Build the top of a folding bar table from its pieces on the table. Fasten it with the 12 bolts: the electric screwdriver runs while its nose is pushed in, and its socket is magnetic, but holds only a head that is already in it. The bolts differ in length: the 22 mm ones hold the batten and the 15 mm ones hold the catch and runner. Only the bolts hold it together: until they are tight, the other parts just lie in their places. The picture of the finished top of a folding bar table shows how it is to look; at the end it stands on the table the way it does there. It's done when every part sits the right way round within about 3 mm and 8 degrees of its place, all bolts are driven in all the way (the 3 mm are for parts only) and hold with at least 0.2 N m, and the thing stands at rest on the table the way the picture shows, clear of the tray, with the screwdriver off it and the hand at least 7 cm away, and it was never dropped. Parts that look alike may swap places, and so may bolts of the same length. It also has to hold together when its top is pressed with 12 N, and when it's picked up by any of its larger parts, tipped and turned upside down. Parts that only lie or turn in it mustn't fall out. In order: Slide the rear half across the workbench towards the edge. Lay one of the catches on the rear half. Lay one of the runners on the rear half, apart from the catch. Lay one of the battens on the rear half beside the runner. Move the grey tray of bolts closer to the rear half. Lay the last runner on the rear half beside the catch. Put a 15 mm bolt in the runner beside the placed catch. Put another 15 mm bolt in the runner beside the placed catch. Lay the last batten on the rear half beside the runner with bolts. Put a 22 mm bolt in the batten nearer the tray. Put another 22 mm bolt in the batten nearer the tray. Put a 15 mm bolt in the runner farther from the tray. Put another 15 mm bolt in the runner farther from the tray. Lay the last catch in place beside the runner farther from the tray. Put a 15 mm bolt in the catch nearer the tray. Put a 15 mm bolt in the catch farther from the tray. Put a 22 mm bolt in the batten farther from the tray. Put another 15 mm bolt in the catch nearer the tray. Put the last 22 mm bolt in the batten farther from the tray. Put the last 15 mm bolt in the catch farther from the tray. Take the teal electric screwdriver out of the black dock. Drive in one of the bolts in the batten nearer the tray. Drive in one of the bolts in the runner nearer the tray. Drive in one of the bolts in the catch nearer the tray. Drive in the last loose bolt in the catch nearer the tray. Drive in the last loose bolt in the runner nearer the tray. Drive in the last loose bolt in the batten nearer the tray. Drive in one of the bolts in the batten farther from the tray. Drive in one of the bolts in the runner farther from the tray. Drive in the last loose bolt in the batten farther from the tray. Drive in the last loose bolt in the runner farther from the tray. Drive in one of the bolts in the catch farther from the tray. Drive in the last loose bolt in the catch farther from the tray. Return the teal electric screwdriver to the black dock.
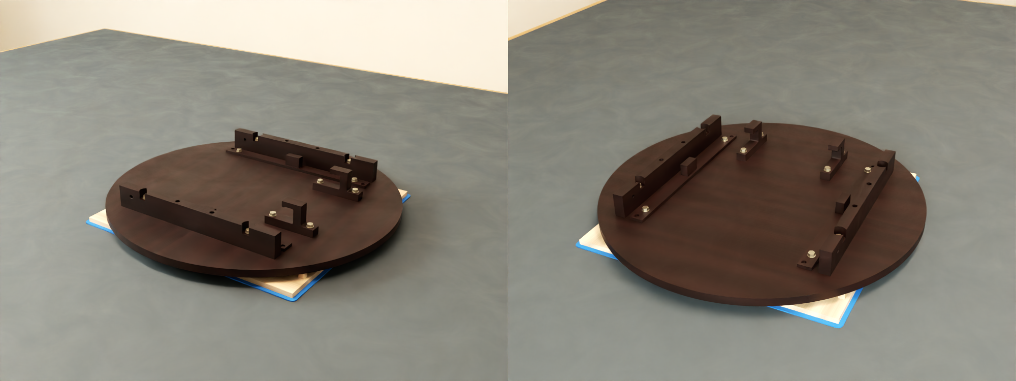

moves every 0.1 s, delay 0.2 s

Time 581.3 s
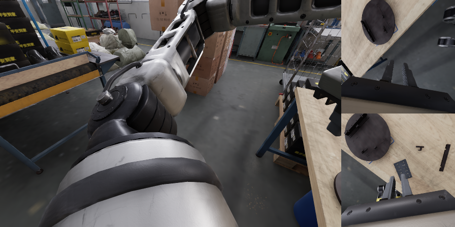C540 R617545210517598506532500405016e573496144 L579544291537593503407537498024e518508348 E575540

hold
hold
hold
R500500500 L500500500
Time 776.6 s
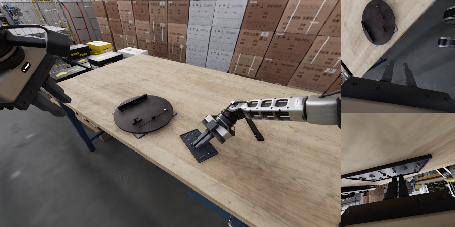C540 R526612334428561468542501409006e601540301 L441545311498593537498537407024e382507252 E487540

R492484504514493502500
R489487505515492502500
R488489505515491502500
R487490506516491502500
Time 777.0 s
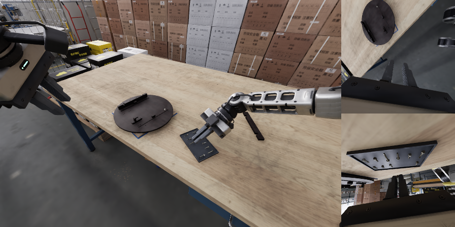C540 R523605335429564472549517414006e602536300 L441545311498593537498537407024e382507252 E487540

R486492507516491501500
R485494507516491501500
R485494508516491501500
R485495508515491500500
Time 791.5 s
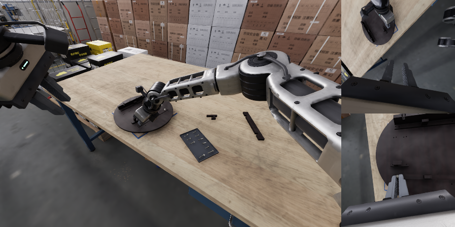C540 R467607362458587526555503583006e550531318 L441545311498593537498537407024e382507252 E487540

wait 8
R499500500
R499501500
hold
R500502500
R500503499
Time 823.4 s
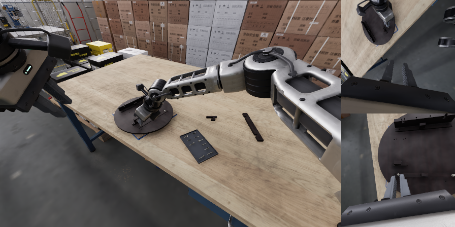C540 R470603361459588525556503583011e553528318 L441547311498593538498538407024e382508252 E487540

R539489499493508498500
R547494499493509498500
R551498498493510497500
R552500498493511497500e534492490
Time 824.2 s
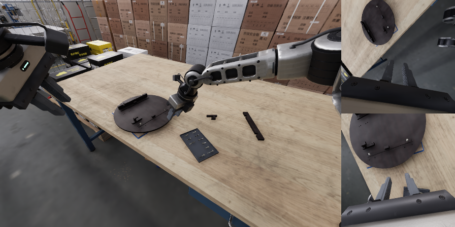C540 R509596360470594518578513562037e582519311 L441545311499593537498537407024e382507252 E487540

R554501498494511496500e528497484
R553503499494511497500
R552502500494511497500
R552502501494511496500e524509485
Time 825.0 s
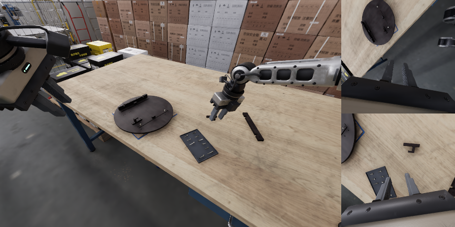C540 R555598358485598509595512530037e604523297 L441546311498593538498538407024e382507252 E487540

R550503499496511495500
R550505500496511495500
R548506500496511495500
R545508499497511496500
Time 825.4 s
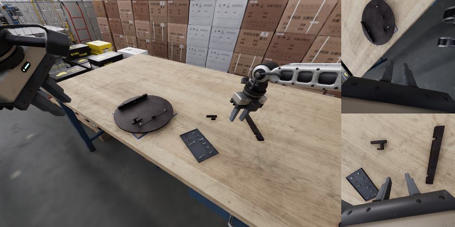C540 R577599357492600505599507513037e610525291 L441546311498593537498537407024e382507252 E487540

R540510499497510496500
R534512500498508496500
R526515500498505497500
R518515499499503498500
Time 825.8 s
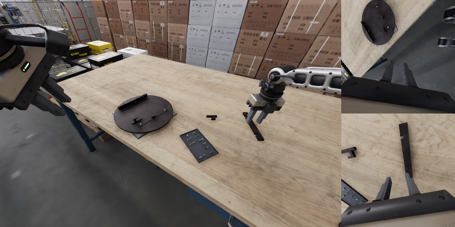C540 R595603356498600501600502498037e612527289 L441546311498593538498537407024e382507252 E487540

R508512500500502499500
R503507500
R501503500
hold
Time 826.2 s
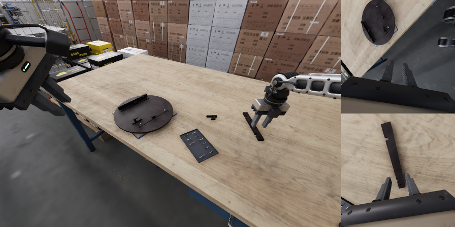C540 R600609356500600500600500494037e612529289 L441546311498593537498537407024e382507252 E487540

hold
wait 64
R500501500
R500504500
R501508501
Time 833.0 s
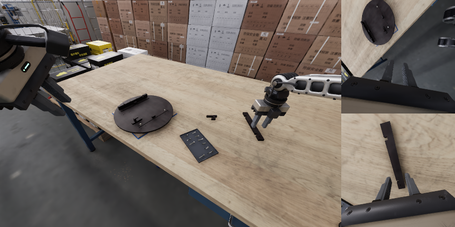C540 R600609356500600500600500494037e612529289 L441546311498593537498537407024e382507252 E487540

R501512501
R500514500
R500513500
R501510500
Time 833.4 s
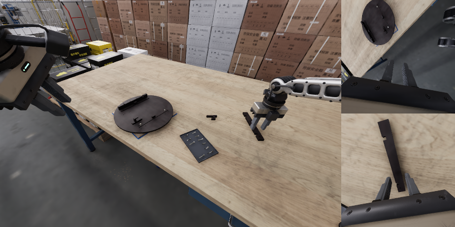C540 R600614356500600500600500494037e611531291 L441546311498593537498537407024e382507252 E487540

R500506500
R500503500
hold
hold
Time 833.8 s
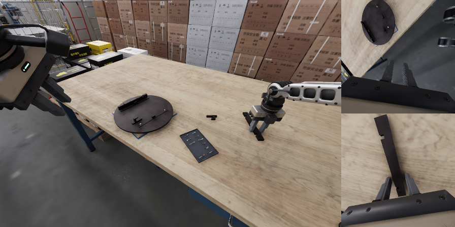C540 R600617356500600500600500494037e611532291 L441546311498593537498537407024e382507252 E487540

R500500500500500501491
hold
hold
R500500500500500500491
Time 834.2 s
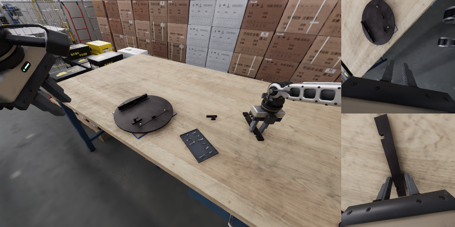C540 R600617356499600500600501494028e611532291 L441546311498593537498537407024e382507252 E487540

hold
R500500500500500500491
hold
hold
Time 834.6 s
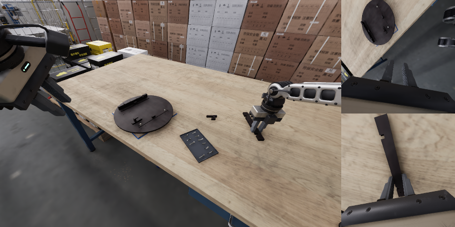C540 R600617356499600500600501494023e611532291 L441546311498593537498537407024e382507252 E487540

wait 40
R500497500 L503498501500501500500
R499492500 L507496503500502499500
R499484499498498501500 L515494505501505497500
R498476499497495502500 L524494508502508495500
R496467499496492503500 L534496512503511493500
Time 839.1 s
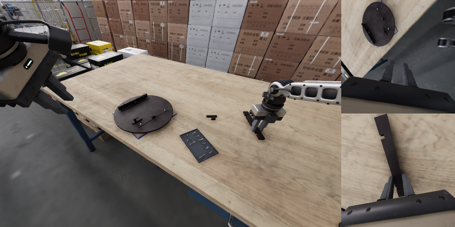C540 R600613356499600499600501495023e611531291 L444544312502593538495538408024e383507253 E487540

R494461497494489505500 L542498514504514492500
R491458494492487506500 L547499515505515491500
R487457493492486507500 L550499516505516491500e516503522
R484460492493486507500e495489504 L550499515506516491500
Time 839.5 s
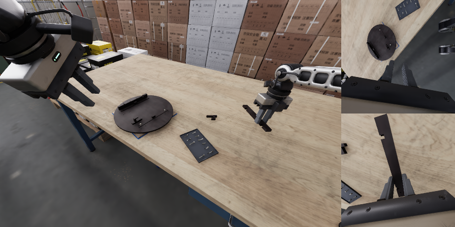C540 R597597355492599491599509510023e611527290 L461543318519589541483544412024e388507262 E487540

R481463491493486508500 L549499514506515490500
R474466490493486509500 L549500513507515490500
R467470488493486509500 L549502514508515491500
R463474486493487509500 L548503514509514491500
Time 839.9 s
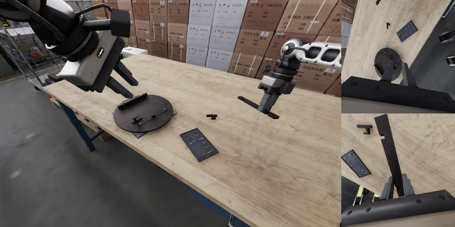C540 R589579351484596478593522530023e609522292 L483542324541582541470554422024e396509271 E487540

R461476486494487510500 L546504514509514490500e518513520
R460479484495487510500 L541506515509513491500
R459481484495487511500 L535508515508511492500
R458484484494488511500 L528510513506508494500
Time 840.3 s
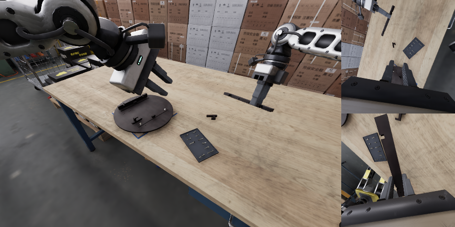C540 R572570345476591466581538545023e606520295 L503544330559570540463568436024e404516280 E487540

R458485484495488511500 L521509511505506496500
R458485484496488512500 L513507508503503498500
R459485485496489512500 L508505505
R463487485496490511500e490497507
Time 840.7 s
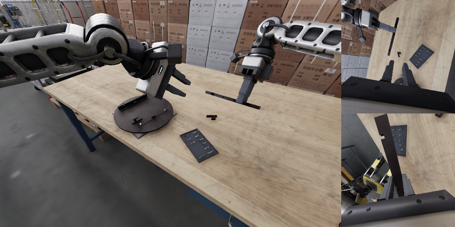C540 R554563338469584455564553556023e603519298 L513548334567563538462574445024e410522285 E487540

R468489486497492510500
R474492489497493509500
R478495492498494507500
R485499495499497505500
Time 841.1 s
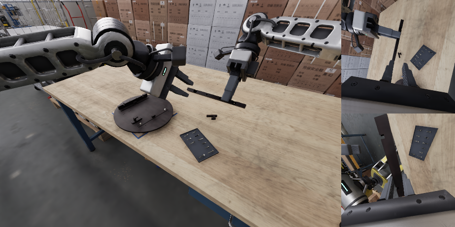C540 R539557332464576447547564560023e599518301 L513548335567563539462574445024e411522285 E487540

R491500497499499503500
hold
R499500500
hold
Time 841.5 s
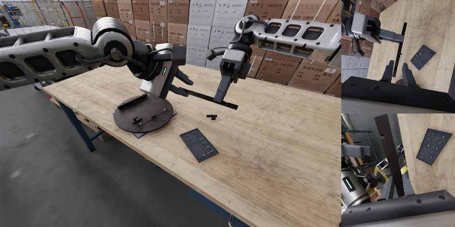C540 R535557331462574444542568561023e597519302 L513548335567563539462574445024e410522285 E487540

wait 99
L501502501
L504504504
L508507506
L511510507501500499500
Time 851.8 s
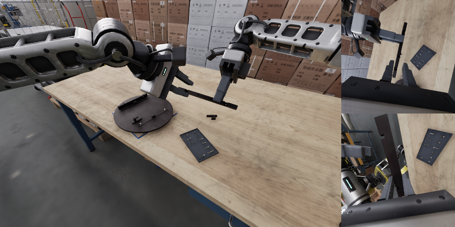C540 R535557331462574444542567561023e597519302 L514549336567563539462574445024e411522286 E487540

L512512507
L511511507500500500500
L510509506
L509508506
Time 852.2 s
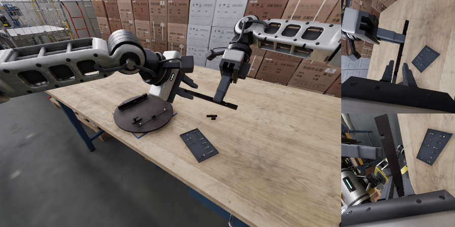C540 R535557331462574444542567561023e597519302 L519554339568562539462575445024e416525288 E487540

L507506505
L504504503
L502503501
hold
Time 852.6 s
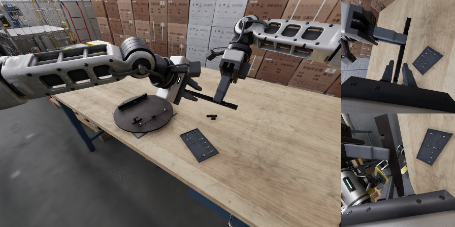C540 R535557331462574444542568561023e597519302 L522556341568563539462575445024e419526290 E487540

hold
L500500500500500500491
hold
hold
L500500500500500500493
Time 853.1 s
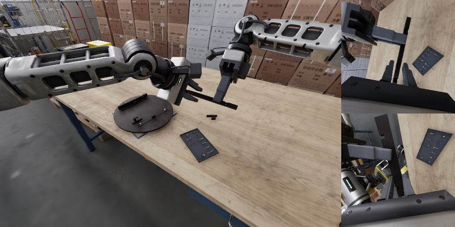C540 R535557331462574444542568561023e597519302 L522557341568563539462575445015e419526290 E487540

hold
L500500500500500500496
hold
hold
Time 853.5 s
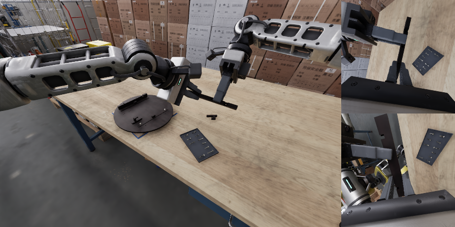C540 R535557331462574444542567561023e597519302 L522557341568563539462575445009e419526290 E487540

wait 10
R500500500500500500515
R500500500500500500511
hold
hold
hold
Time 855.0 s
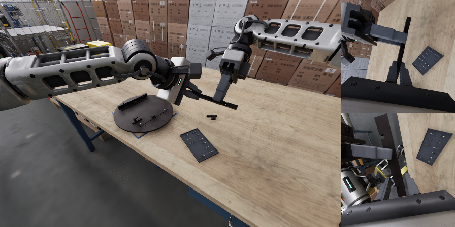C540 R535557331462574444542567561034e597519302 L522557341568563539462575445009e419526290 E487540

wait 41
R501498502
R503496505
R505491508
R507487510
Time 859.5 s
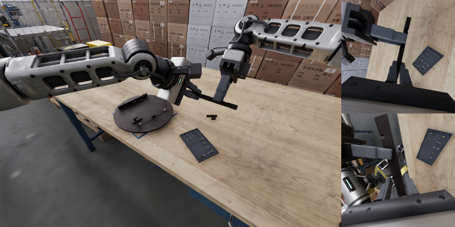C540 R535557331462574444542567561034e597519303 L522557341568563539462575445009e419526290 E487540

R509484512
R509483514501500500500
R509482515503501499500
R511480517505502497500
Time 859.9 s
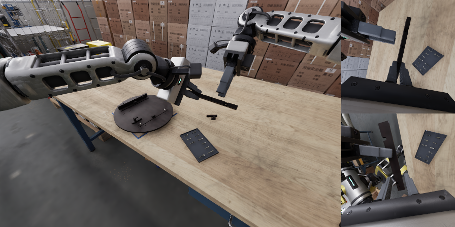C540 R538551336462574445542567561034e594517304 L522557341568563539462575445009e419526290 E487540

R514475520508504495500
R517469522511505494500
R519465514513506494500e500477492
R518464503513506494500
